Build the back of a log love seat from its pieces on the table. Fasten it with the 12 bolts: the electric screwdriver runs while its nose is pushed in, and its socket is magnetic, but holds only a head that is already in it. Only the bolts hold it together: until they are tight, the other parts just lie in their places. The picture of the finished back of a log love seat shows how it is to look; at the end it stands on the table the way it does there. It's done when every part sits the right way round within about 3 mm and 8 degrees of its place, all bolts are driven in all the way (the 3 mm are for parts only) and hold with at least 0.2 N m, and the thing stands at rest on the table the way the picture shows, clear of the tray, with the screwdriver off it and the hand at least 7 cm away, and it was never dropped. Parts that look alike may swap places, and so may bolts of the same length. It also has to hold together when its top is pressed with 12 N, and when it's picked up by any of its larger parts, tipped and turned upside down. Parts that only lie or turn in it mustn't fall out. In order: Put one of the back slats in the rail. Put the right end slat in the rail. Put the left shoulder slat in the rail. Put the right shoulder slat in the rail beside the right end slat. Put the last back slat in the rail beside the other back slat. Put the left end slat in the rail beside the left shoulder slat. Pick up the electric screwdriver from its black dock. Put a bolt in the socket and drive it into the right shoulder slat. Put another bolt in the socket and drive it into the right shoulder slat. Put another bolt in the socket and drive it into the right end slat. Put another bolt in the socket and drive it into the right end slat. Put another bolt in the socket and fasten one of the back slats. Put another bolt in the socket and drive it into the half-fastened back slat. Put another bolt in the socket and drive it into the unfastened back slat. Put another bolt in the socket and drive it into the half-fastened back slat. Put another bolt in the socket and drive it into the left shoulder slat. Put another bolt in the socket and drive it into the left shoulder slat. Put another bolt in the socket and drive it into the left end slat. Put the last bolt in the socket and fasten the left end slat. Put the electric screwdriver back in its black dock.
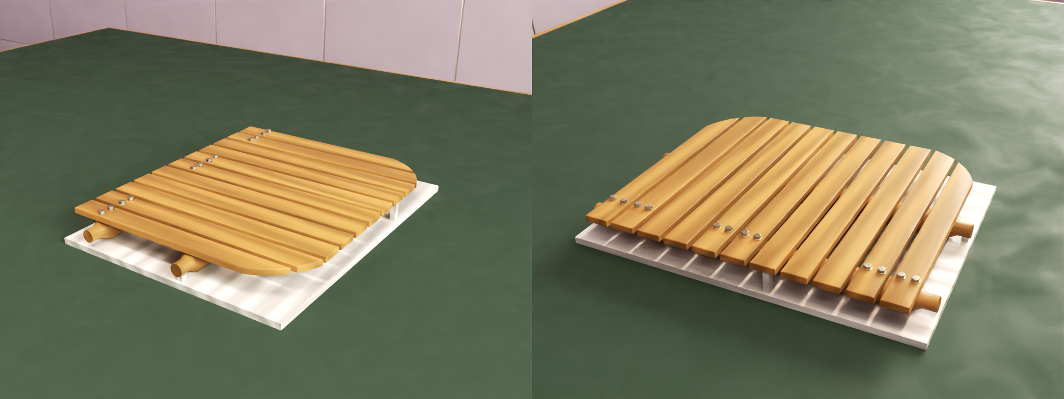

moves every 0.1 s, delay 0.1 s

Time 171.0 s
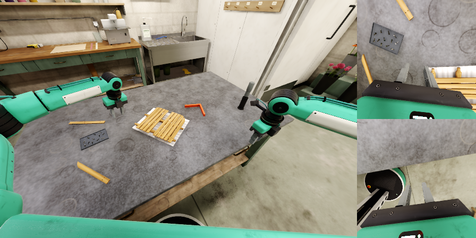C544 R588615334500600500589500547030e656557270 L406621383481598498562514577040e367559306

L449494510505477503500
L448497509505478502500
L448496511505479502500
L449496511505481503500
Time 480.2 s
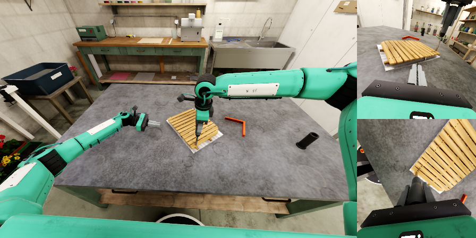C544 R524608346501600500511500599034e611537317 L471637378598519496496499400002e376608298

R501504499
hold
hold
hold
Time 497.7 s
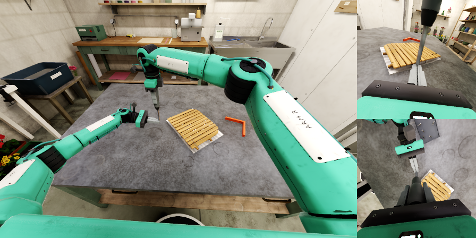C544 R470593381500600500511500599034e547539327 L470632381598519496496500400001e377605300

hold
hold
hold
hold
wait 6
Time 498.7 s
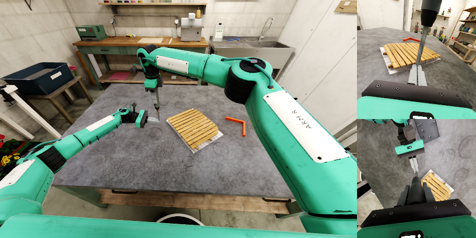C544 R470593381500600500511500599034e547539327 L470632381598519496496500400001e377605300

hold
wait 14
L501498499500500500514
L501498499500500500508
hold
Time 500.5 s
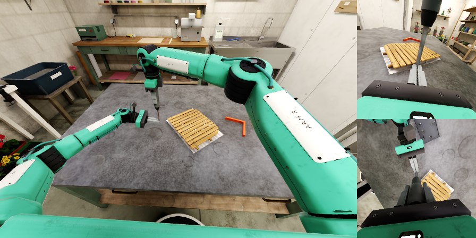C544 R470593381500600500511500599034e547539327 L470632381598519496496500400003e377605300

R502498499500500500500
R503496498 L498500498
R507492498 L491502498
R516489497 L484504500495500503500
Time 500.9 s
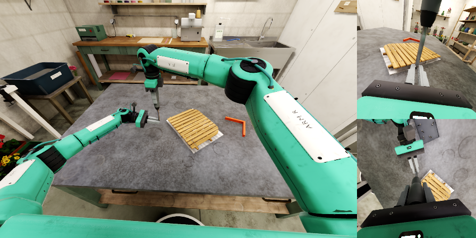C544 R470593381500600500511500599034e547539327 L470632381598519496496500400009e376605299

R530491494 L482505503482498508500
R543498491 L482504506469496514500
R551505489 L484505507461493518500
R552510488 L486504508459490520500
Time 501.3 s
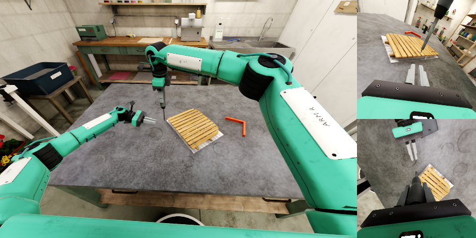C544 R481591379500600501511499599034e561536328 L463635382596528493500475403009e375600301

R550512486 L487504508459486522500
R545513486 L488503507460484523500e507468519
R538514488 L489503507462481524500
R528514491 L490503508463478525500
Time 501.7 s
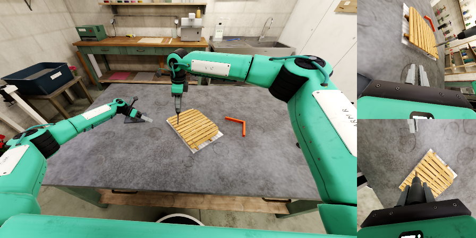C544 R501597374500600501511499599034e582538327 L457637385586549487530429436009e375588308

R515512495 L490503508466474525500
R504508498 L490502507469472525500
L489502507471470525500
L490502508473467525500
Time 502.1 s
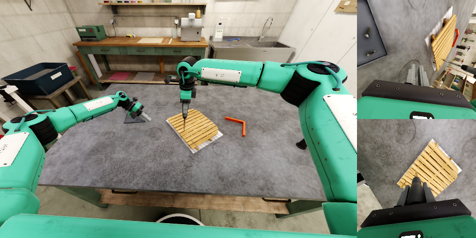C544 R508602372500600500511500599034e589540326 L452639389570569485569428494009e378576314

L490502508476464525500
L490502509479462525500
L489501509483461523500e516474512
L490501509486460523500
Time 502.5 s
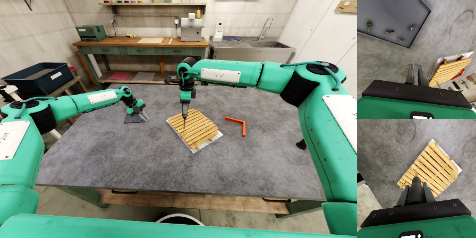C544 R508603373500600500511500599034e589541326 L447641393550586487576464554009e382565318

L489501510489458522500
L489503510491457521500
L487502512495457520500
L487503512497459518500
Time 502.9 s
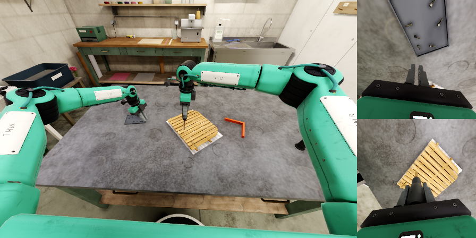C544 R508605373500600500511500599034e589542326 L442644398527596494536496593009e389557322

L489505510500465514500e518497508
L492507507501475510500
L495509503501486505500
L498506501
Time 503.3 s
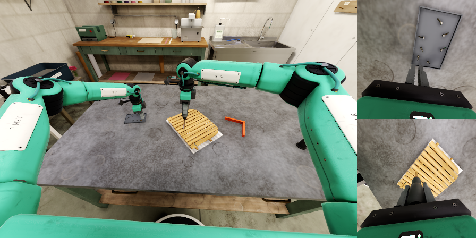C544 R508603372500600500511500599034e589541326 L437645402507600500487501599009e395551325

L499505498500499501500
hold
hold
hold
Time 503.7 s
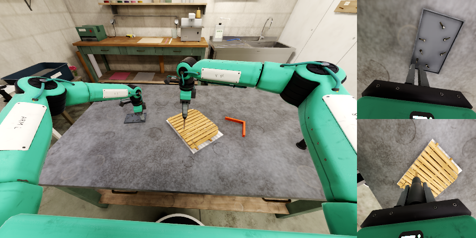C544 R508603372500600500511500599034e589540326 L436647403505600501482500598009e396552326

hold
hold
hold
hold
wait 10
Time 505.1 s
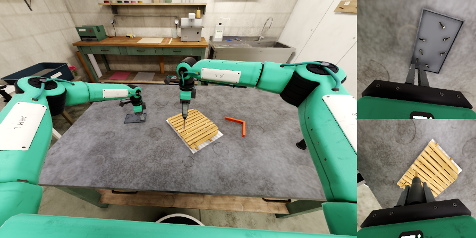C544 R508603372500600500511500599034e589540326 L436647403505600501482500598009e396552326

hold
hold
hold
hold
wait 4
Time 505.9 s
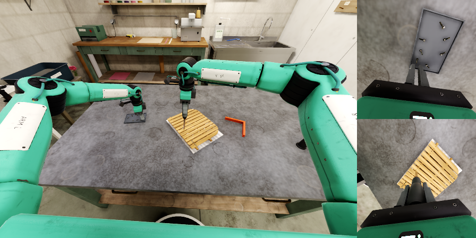C544 R508603372500600500511500599034e589540326 L436647403505600501482500598009e396552326

hold
hold
hold
hold
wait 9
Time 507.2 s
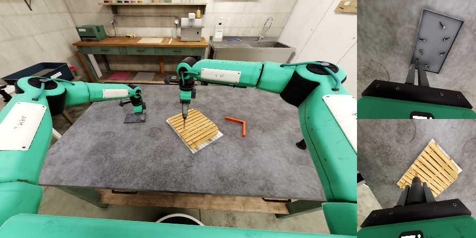C544 R508603372500600500511500599034e589540326 L436647403505600501482500598009e396552326

hold
hold
hold
hold
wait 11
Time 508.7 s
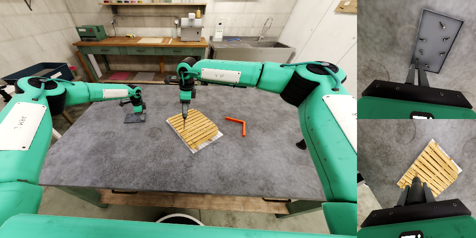C544 R508603372500600500511500599034e589540326 L436647403505600501482500598009e396552326

hold
hold
hold
hold
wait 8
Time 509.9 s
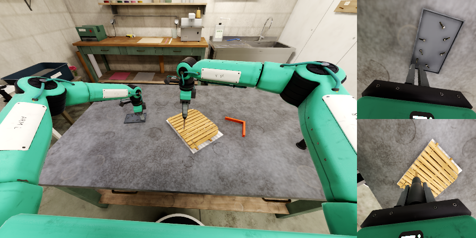C544 R508603372500600500511500599034e589540326 L436647403505600501482500598009e396552326

hold
hold
hold
hold
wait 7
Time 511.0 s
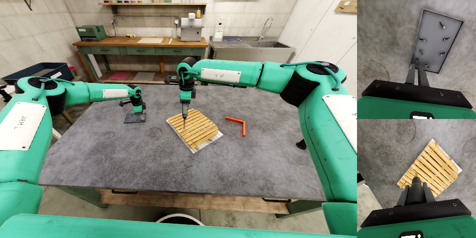C544 R508603372500600500511500599034e589540326 L436647403505600501482500598009e396552326

hold
hold
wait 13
R500499498
R498500498
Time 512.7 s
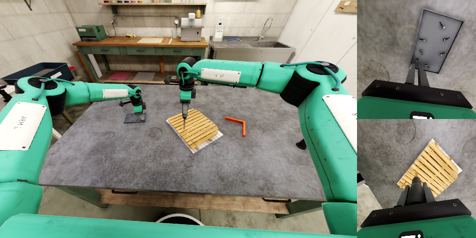C544 R508603372500600500511500599034e589540326 L436647403505600501482500598009e396552326

R496501499
R496500499
R498500499
R500500499
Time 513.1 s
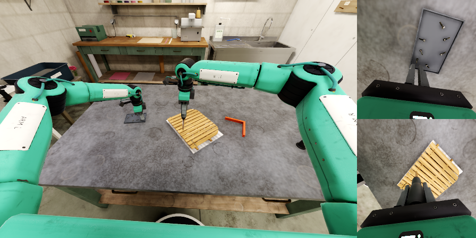C544 R507604372500600500511500599034e588541326 L436647403505600501482500598009e396552326

R501500499 L500499498
R501500498 L498502498
R500500498 L496506498
R500501498 L496508497
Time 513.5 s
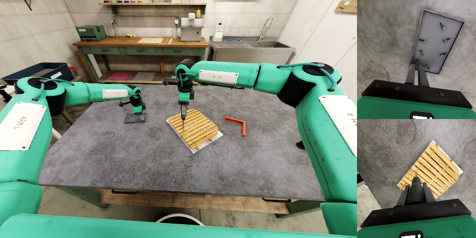C544 R507604372500600500511500599034e588541326 L435648403505600501482500598009e395552326

L498508498
R501500499 L500506498
R501500499 L501503499
L501501499500500500491
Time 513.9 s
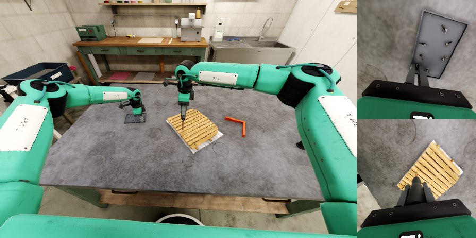C544 R506605372500600500511500599034e588542326 L434651402505600501482500598010e395554326

hold
hold
hold
hold
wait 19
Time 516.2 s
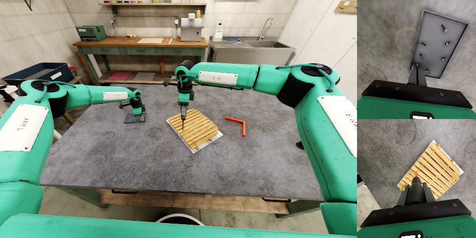C544 R506606372500600500511500599034e588542326 L434651403505600501482500598002e395554326

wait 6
R500499500
R500501500
R500501500
R501501500
R501500499
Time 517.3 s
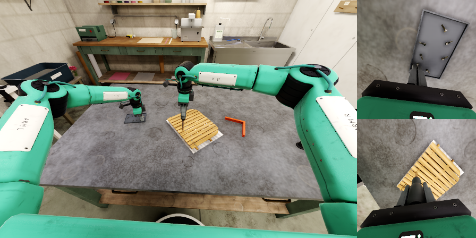C544 R506606373500600500511500599034e587542327 L434651403505600501482500598002e395554326

R501501499
hold
hold
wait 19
R501501499 L501498498500501500500
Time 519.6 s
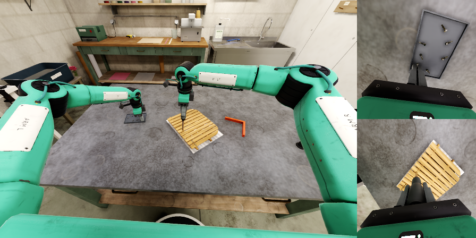C544 R506606373500600500511500599034e587543327 L434651403505600501482500598002e395555326

R501502499 L501492498500502499500
R501503498 L505486495499510496500
R501504498 L512485490498523491500
L517489487499533486500
